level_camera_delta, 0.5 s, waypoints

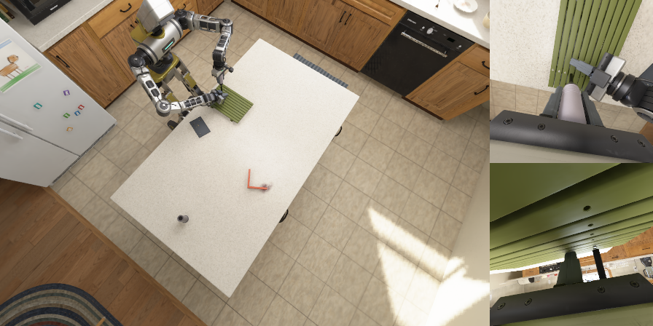R -93 1314 945, 59 57 57, -70 0 72, 0. L -125 1180 971, 0 100 0, -58 0 -81, 34. Base. Camera 1364, 3 95 30, 100 -4 0

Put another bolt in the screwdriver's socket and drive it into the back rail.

R500502499500500501500 L500496501500500500490 B500500500
